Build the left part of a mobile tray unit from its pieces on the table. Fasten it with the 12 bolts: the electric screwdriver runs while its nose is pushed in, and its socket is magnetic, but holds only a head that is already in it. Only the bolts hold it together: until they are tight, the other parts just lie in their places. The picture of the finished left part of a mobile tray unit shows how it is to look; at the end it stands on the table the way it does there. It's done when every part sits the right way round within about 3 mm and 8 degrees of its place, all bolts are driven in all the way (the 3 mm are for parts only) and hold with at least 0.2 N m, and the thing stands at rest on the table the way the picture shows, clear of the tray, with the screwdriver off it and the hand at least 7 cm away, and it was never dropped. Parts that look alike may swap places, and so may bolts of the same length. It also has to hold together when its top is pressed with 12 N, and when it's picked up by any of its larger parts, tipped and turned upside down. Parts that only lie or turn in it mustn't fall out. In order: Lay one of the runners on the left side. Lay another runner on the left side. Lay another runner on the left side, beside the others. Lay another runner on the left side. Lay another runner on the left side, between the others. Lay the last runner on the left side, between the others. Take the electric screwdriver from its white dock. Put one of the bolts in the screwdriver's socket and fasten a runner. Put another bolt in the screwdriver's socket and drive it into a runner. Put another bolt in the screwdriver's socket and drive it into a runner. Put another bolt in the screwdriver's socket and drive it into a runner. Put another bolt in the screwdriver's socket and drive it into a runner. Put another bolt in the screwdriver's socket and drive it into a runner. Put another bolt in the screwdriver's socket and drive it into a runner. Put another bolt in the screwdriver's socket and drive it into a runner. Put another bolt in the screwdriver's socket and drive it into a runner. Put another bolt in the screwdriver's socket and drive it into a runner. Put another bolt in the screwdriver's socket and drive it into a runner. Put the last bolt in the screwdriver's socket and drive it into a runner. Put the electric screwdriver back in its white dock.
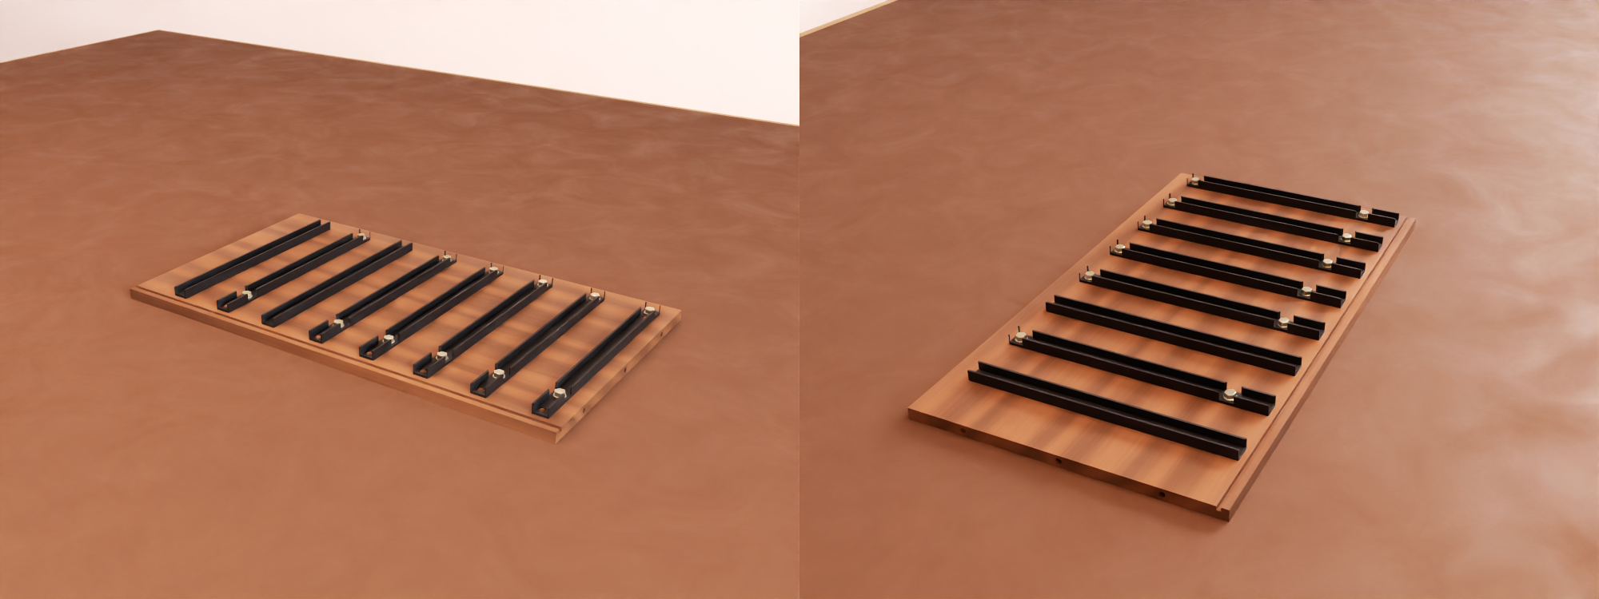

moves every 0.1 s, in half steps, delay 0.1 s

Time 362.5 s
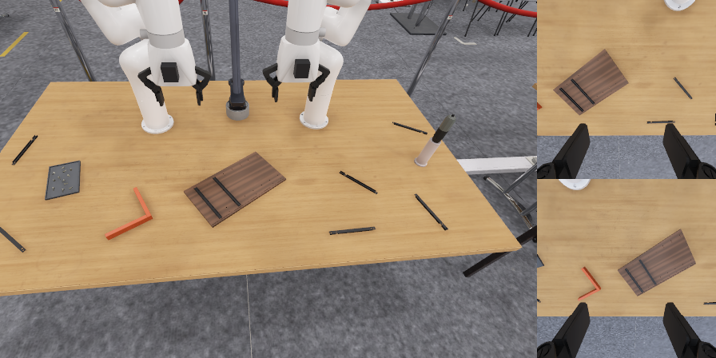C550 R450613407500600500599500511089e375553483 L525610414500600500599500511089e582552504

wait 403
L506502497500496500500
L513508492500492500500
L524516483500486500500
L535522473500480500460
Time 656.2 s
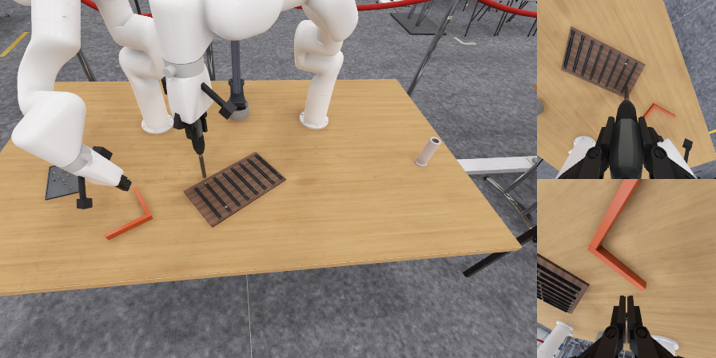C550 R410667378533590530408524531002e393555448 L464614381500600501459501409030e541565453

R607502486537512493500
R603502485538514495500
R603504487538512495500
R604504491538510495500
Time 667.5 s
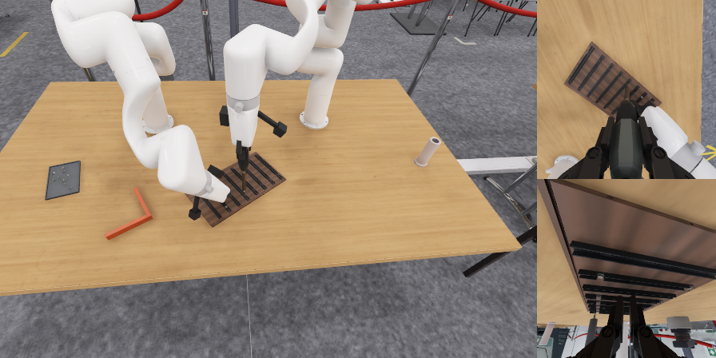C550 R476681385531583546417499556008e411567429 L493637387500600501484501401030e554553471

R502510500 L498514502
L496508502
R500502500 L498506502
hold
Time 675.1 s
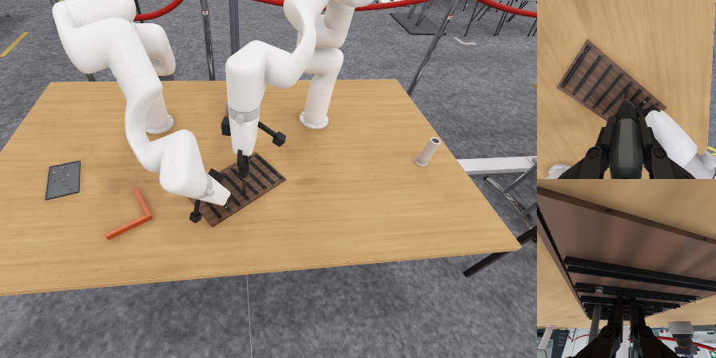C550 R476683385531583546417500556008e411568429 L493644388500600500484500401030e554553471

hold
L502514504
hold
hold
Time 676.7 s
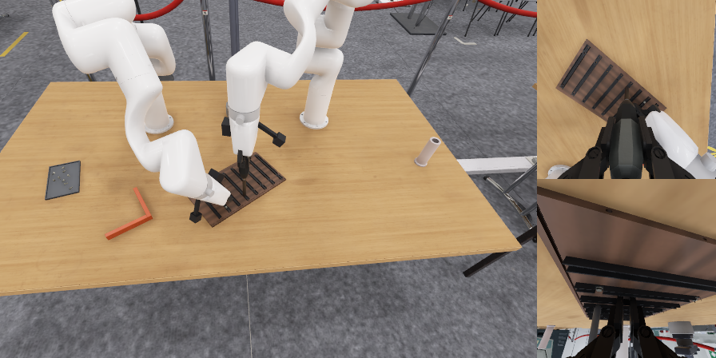C550 R476683385531583546417500556008e411568429 L493645388500600500484499401030e554553471

hold
hold
hold
hold
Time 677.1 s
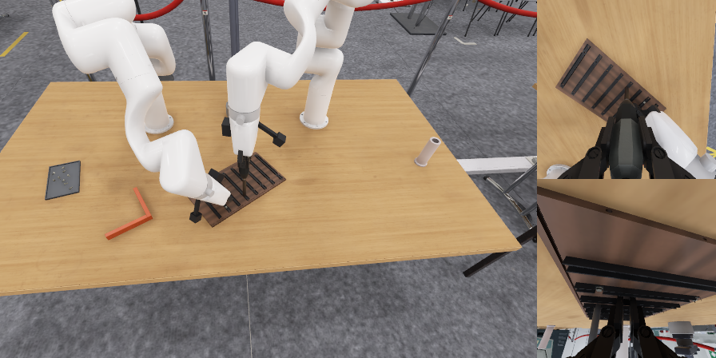C550 R476683385531583546417500556008e411568429 L493645388500600500485499401030e554553471

hold
hold
hold
hold
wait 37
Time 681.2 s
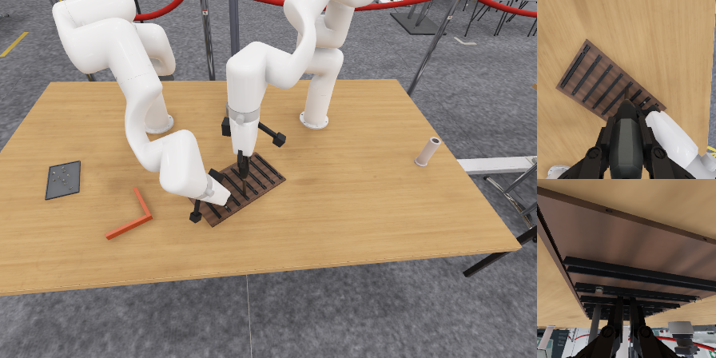C550 R476683385531583546417500556008e411568429 L493645388500600499484499401030e554553471

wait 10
L502512504
L500508502
L500502502
L500494502
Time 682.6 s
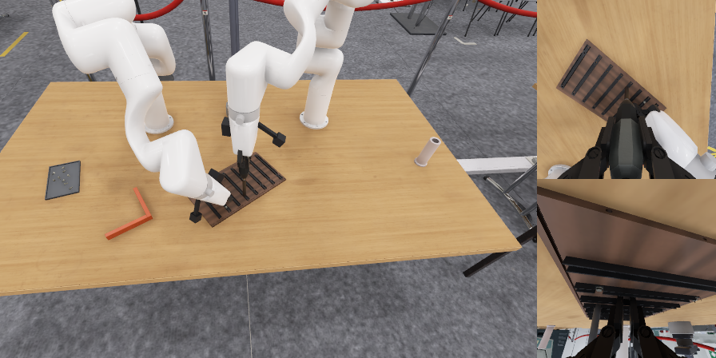C550 R476683385531583546417500556008e411568429 L493644388500600500484500401030e554553471

L498484500
L496470499502502500500
R499508504 L491452495502506500500
R499504504 L487450496502512500500
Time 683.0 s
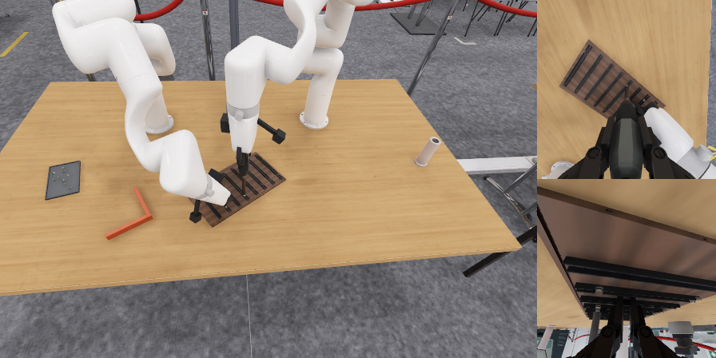C550 R476683385531583546417500556008e411568429 L492639387500600500483500402030e554553471

R497494504 L483454494500520500500
R493482505500500498500 L479456493500528500500e502504486
R486468500496496497500 L475462493500532500500
R472462500491492495500 L471464492500534500500
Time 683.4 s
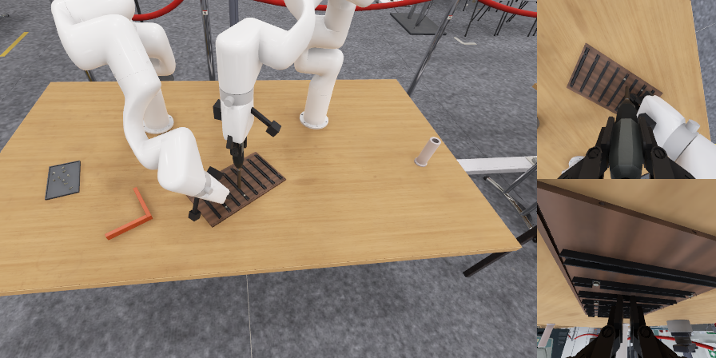C550 R475680386532583545417502556008e410565431 L488630386500600501465501406030e554554469

R452466504487486494500 L465464492500536500500
R434472504485482490506 L465466492500538500500
R423482510482476488500 L469468492500538500500
R417486511478472487500 L467470492500536500500
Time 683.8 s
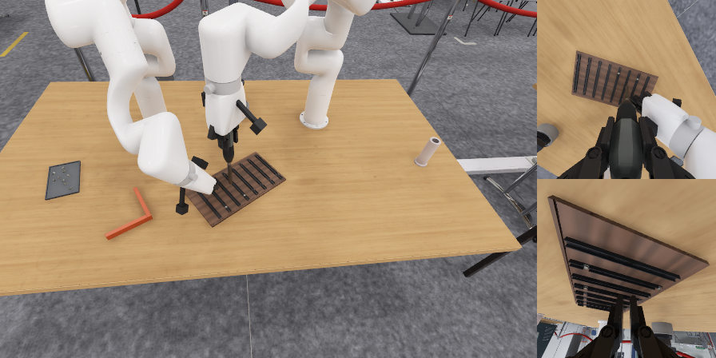C550 R462674387532586540411513543015e405558441 L481623384500600501441501419030e552556464

R412488509476472489496 L463470493500536500500
R404488506474472489500 L463472491500536500500
R407488512476470489500 L464474488500536500500
R405488514477470491507 L461474491500538500500
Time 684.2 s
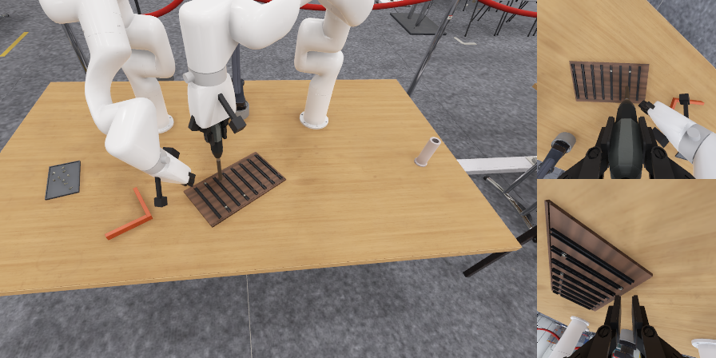C550 R443671389533590531406527520010e401552453 L473618382500600501422501438030e548560458

R407492514477470493500 L463476493500536500500
R405496510477472493500 L467480492500532500500
R405494510477470493500 L471486494500526500500
R410490509477470493500 L475492497500520500500
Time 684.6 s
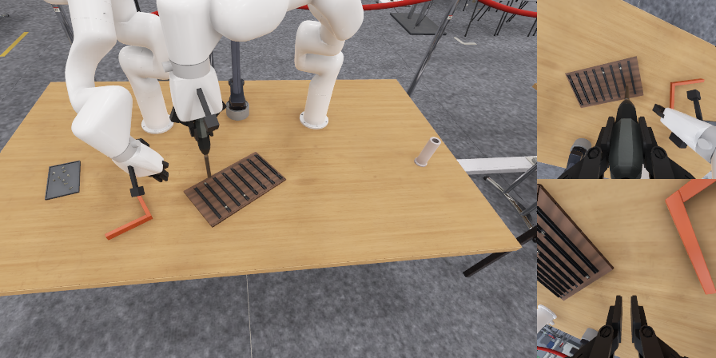C550 R423670392532592522406534495011e400550464 L466614381501600501409501458030e543565453

R413492513477468495500 L484498500500512500500
R411496513477470497500 L494502499500506500500
R407498512475470497500 L500504498
R402500508475470497500 L500504498
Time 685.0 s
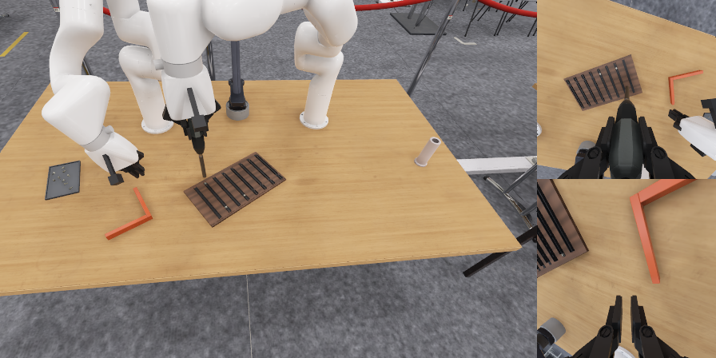C550 R403669394532594512412534468011e399549472 L464614381501600501407501464030e541566451

R406504510478468499500
R403506510478468499500
R407506512478470501500
R406506510476470501500
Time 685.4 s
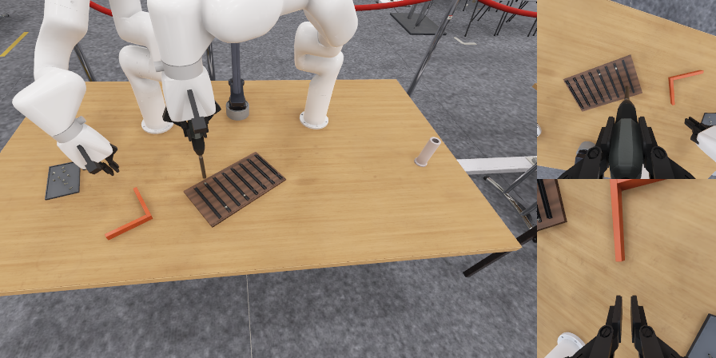C550 R384670396531595503422528444011e397549473 L464615380501600501407501464030e541566451

R408510510476468501500
R408514510476468503500
R408512510476470505500
R403510512476470505500
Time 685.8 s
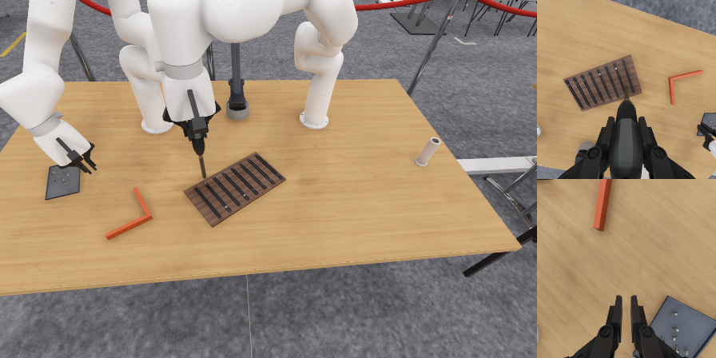C550 R364672399530595493437515423011e394549471 L464614380501600501407501464030e541566451

R417512511480472505500
R429520511482476504500
R447526509486482504500
R463532509490488503500
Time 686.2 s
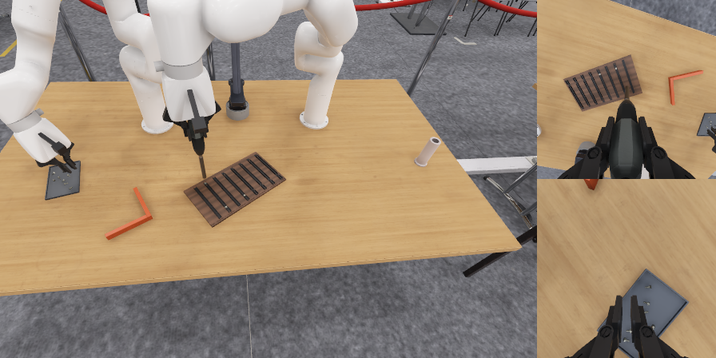C550 R348676401530595486452503413011e389550465 L464614381501600501407501464030e541566451

R480530503
R492528499498498502500
R500520498
R502512500
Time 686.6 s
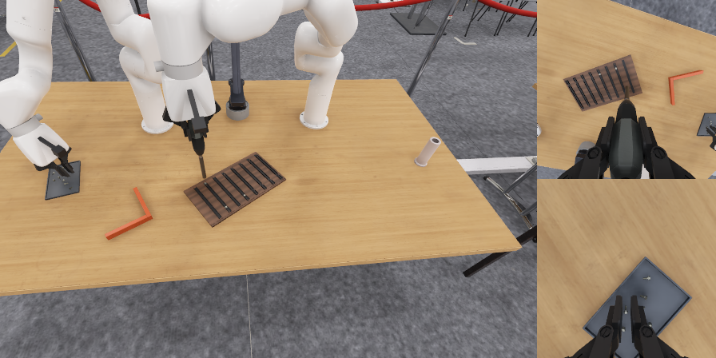C550 R346681401529595485454500411011e386551460 L464614381501600501407501464030e541566451

R502506500
hold
hold
hold
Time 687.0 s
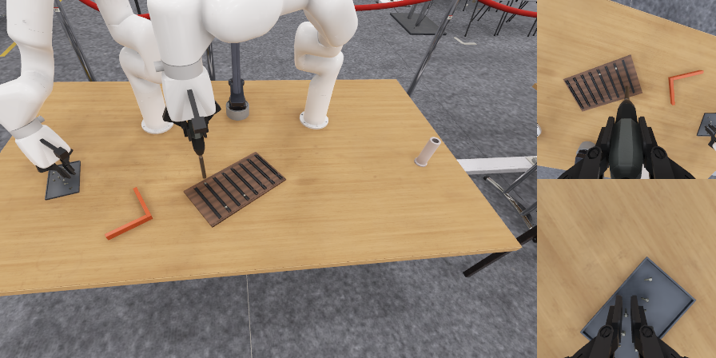C550 R346682401529595485454500411011e386552460 L464614380501600501407501464030e541566451

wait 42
R500504502500498500500
R500510502500496500500
R500512502
R498508500
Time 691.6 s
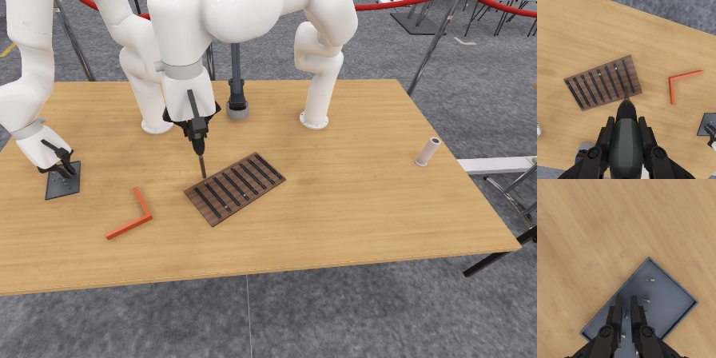C550 R346684402529595486456500410011e385552459 L464614380501600501407501464030e541566451

R498508500
R500508500
hold
R502502500500500500495
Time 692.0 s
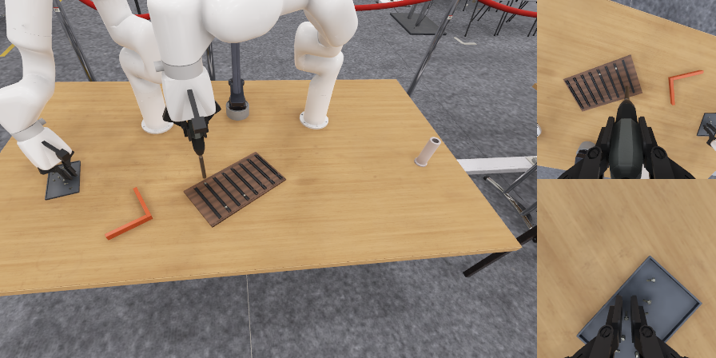C550 R346685402529595486456500410011e384552458 L464614381501600501407501464030e541566451

R502502500500500500494
R502502500500500500495
R500502500500500500495
R500496500
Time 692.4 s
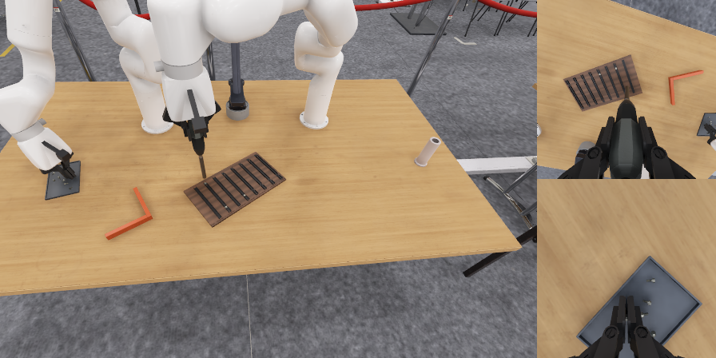C550 R346685402529595486456500410002e384552458 L464614380501600501407501464030e541566451

hold
R500504500
hold
hold
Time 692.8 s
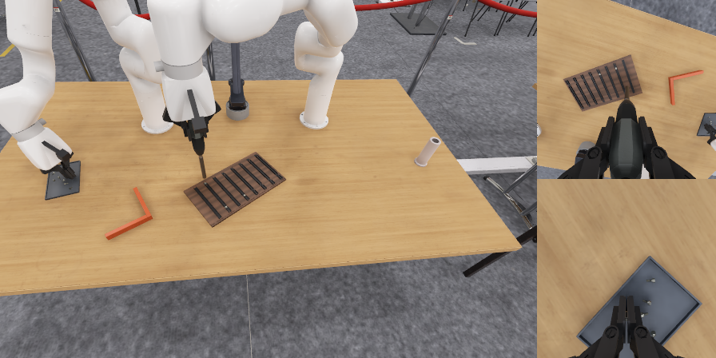C550 R346685402529595486456500410002e384552458 L464614380501600501407501464030e541566451

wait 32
R500500500
R502494500 L500498500500496500500
R504484499 L500496500500490500500
R506474499502502500500 L502494500500484500500
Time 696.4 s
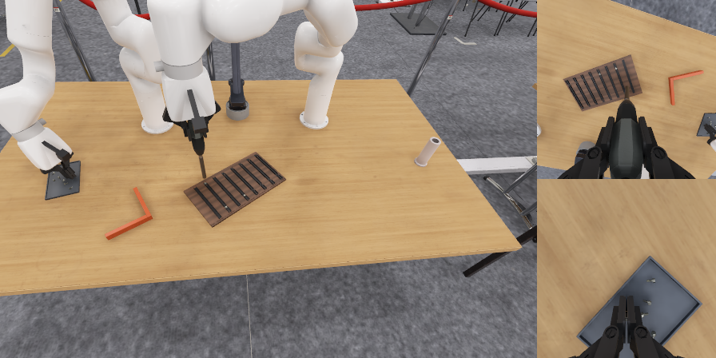C550 R346684402529595486456500410002e385552459 L464615380501600501408501462030e541566451

R514468496506506497500 L502494500500476500500
R525466493509508495500 L502494500500470500500
R539468489513514494500 L500492502500468500500
R553474487519520494500 L500490502500464500500
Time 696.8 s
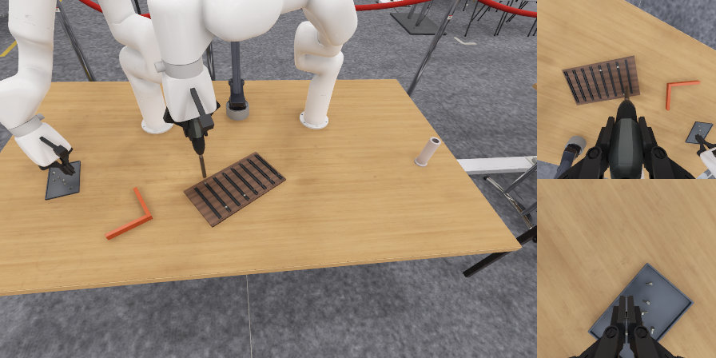C550 R350678401530595489451505413002e389550464 L464614381501600501416501445030e541566452

R565480486525522493500 L500492500500464500500
R571482485527524492500 L502496500500468500500
R572482483527526492500 L500496500500472500500
R571484485528526494500 L500500500500476500500
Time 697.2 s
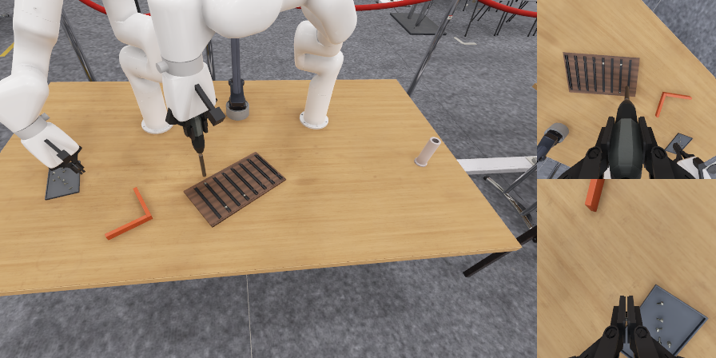C550 R364673398534594500438522425002e392550466 L464612381500600501432501427030e540566453

R570484483526524495500 L500506500500484500500
R570488481528524496500 L502508500500492500500
R568490483528526496500
R568490483528526498500 L502500498500498500500
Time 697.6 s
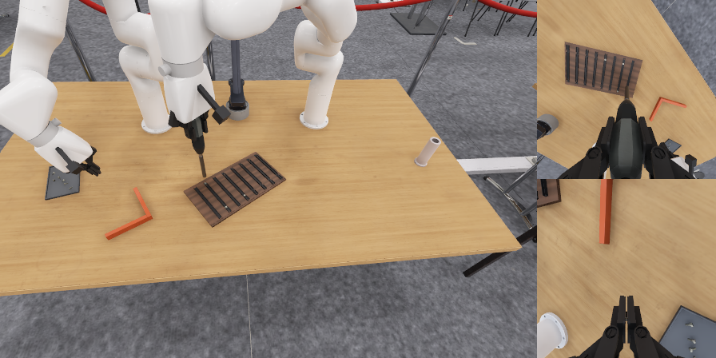C550 R379670394537592512426537444002e393550463 L464614381500600501440501420030e540565453

R564490484528524498500 L498500500
R566492482528524500500
R566492482528524500500
R572494483529524502500
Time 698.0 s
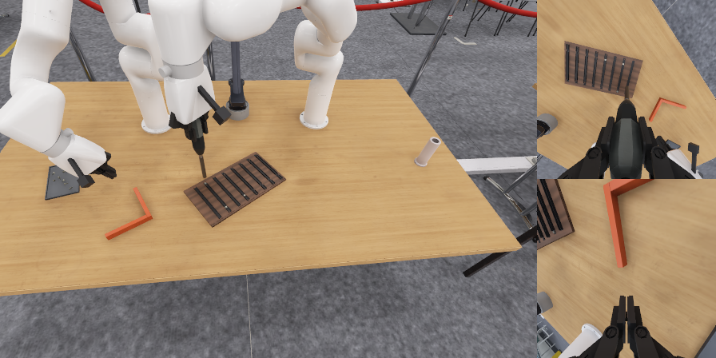C550 R393668390540588523418546467002e394551458 L464614381500600501440501420030e540566453

R571494485529524502500 L500498500
R572496483529522504500
R566498483531522506500
R568500483531522506500e498518456
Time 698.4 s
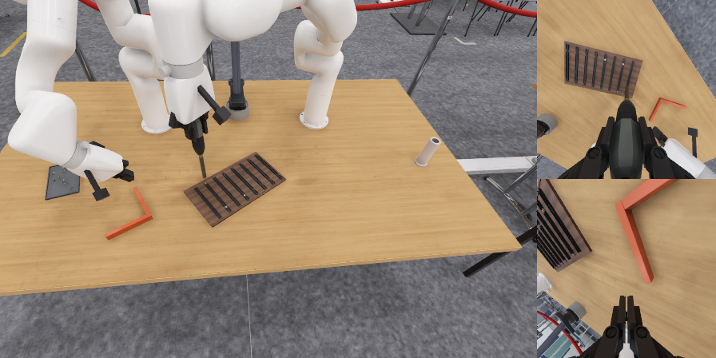C550 R408667387543583535413548492002e395554450 L464614381500600501440501420030e540566453

R568500481531522506500
R570498477529520506500
R574498477529520508500
R574496480530520510500
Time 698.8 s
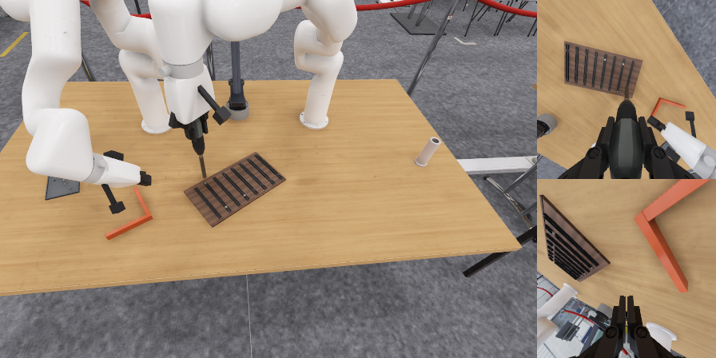C550 R423667382545577546411543516002e396558440 L464614381500600501440501420030e540566453

R566498482530520510500
R570500481532520510500
R570506483532518512500
R570506481530516512500
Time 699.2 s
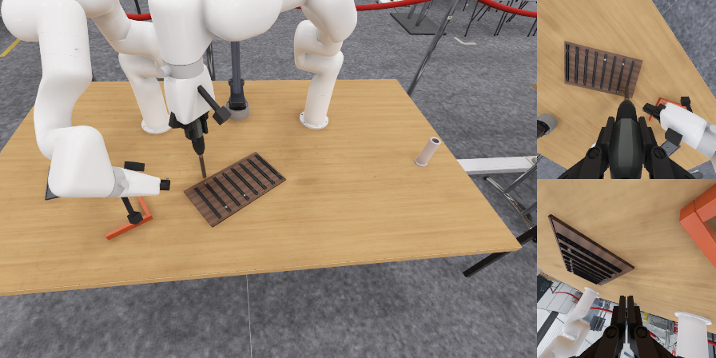C550 R437667379546569556412529537002e399565430 L464614381500600501440501420030e540566453

R570504479530516514500
R570504483530516514500
R567502489526514513500
R557502501521510509500
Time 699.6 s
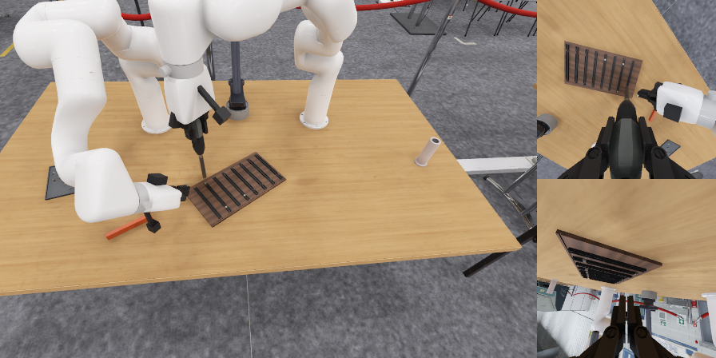C550 R452668375546561565415510551002e404574421 L464614381500600501440501420030e540566453

R545498506515506506500
R534494514511504505500
R522490513
R509492509
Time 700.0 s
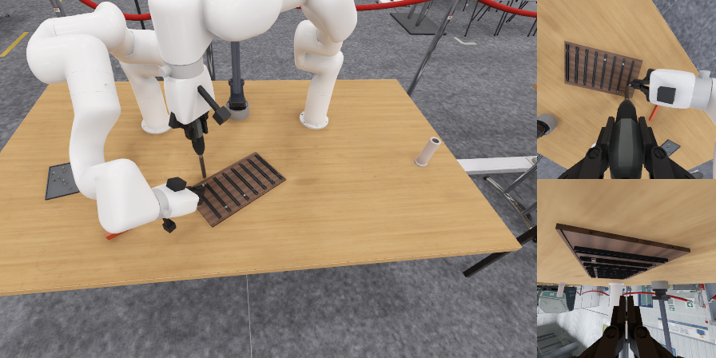C550 R461667377546556569417500555002e406576420 L464614381500600501440501420030e540566453

R505496505
hold
hold
hold
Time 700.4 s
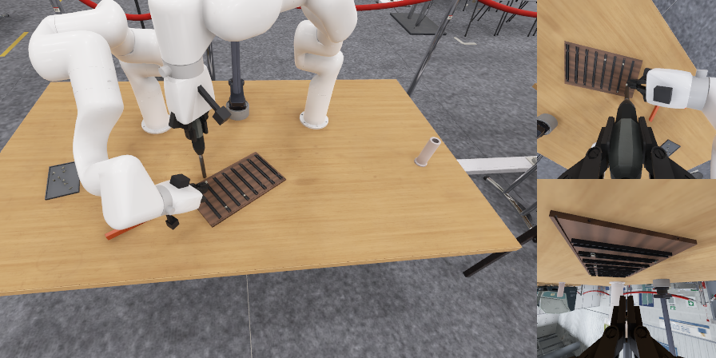C550 R462666378546556569417500555002e406575420 L464614381500600501440501420030e540566453

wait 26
L502504500500498500500
L504510499500496500500
L504516499500496500500
L502514502500496500500
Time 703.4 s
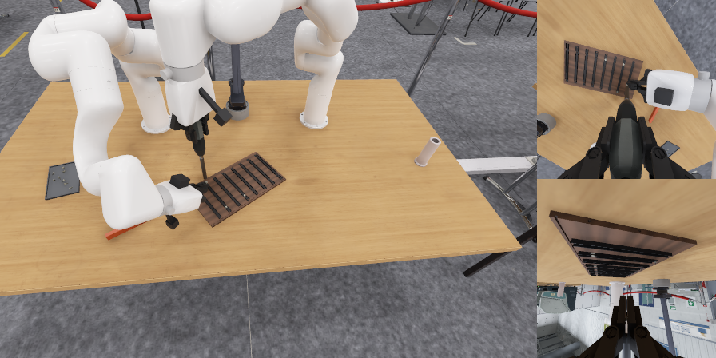C550 R462666378546556569417500555002e406575420 L465616381500600501442501418030e541565453

L500514502500496500500
R500498498 L500512502
L500508500
L500504500
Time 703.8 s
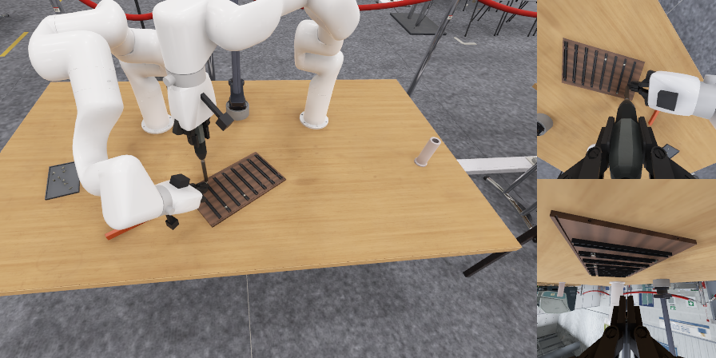C550 R462666377546556569417500555002e406575420 L465619381500600501444501417030e541564454

L500502500500496500500
L502502500500488500500
L500502500500484500500
L500502500500484500500
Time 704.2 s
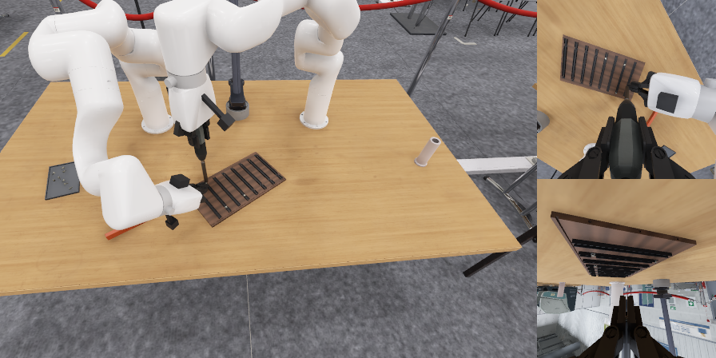C550 R462666377546556569417500555002e406575420 L465619381500600501450501414030e541564454

L498502500500484500500
L500502500500486500500
L500502500500490500500
L500500500
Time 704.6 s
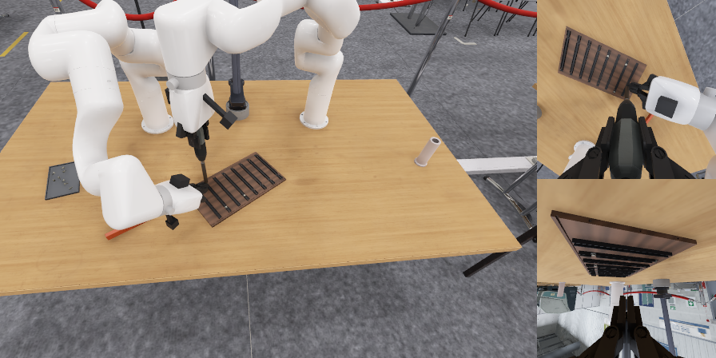C550 R462666377546556569417500555002e406575420 L465620381500600501458501409030e541564454

hold
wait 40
R500500502500500500514
R500500502500500500503
R500500500
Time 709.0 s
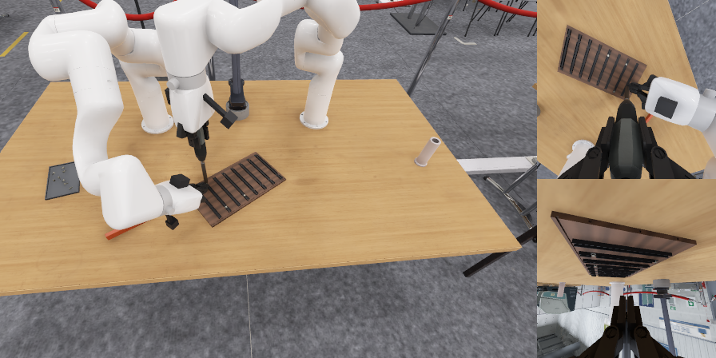C550 R462666378546556569417500555003e406575421 L465620381500600501459501409030e541564454

R498500496 L500496500
R495502495 L502494504
R494504499498500502500 L505494511
R496504502497500504500 L509496521e518484514
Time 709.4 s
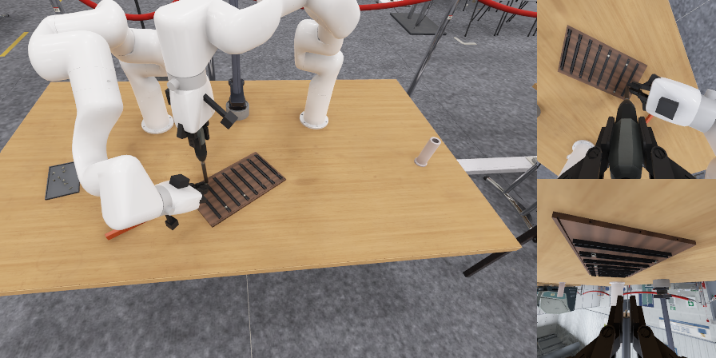C550 R462666377546556569417500555008e406575420 L465620381500600501459501409030e542563455

R504506516491502507500 L515502536
R508508531483502510500 L519508552
R516514550476500515500 L517518566
R522520560472500520500 L515528573
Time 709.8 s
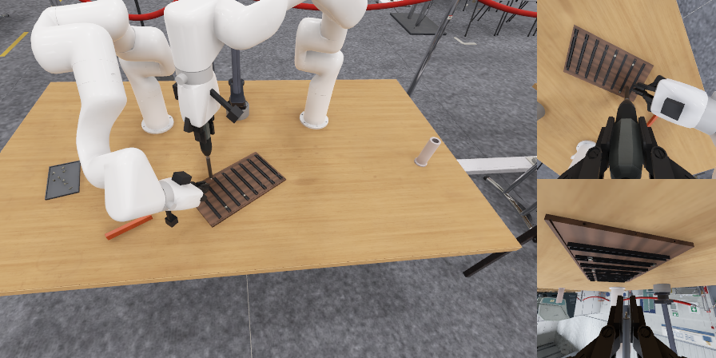C550 R462668381543565563417500556008e408567428 L468621390500600501459501409030e547557464

R522532564474500519500 L517540572
R515538553476502515500 L515546569
R512542543481502512500 L512550559
R512540529485500510500 L510546545
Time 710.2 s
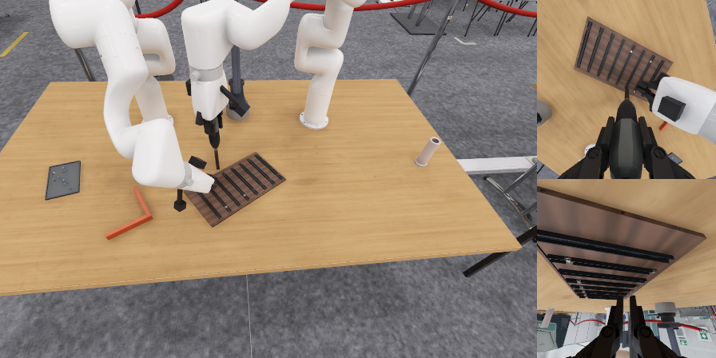C550 R466675393534579550418500557008e411560439 L471630405500600501458501409030e551552475

R504534516 L507536525
R503528508 L502532516
R500522502498502500500 L501526508
R502516502 L502518504
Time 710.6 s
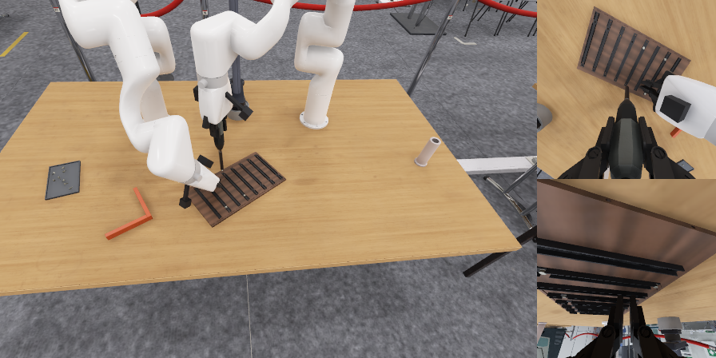C550 R468682396532583547418500557008e412560439 L472639410500600501459501409030e551551477

R500508498 L502512502
L500506498
R500500498
L500500500
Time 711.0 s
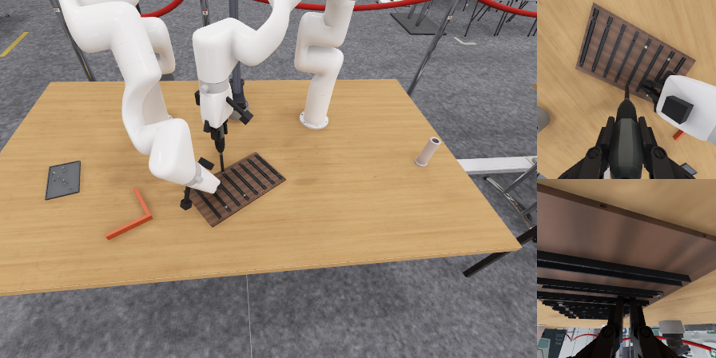C550 R468683396532583546418500557008e412561438 L473641410500600501459501409030e551551477

hold
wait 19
R500502502 L500500502
R500504502 L500502502
R499506504 L500504502
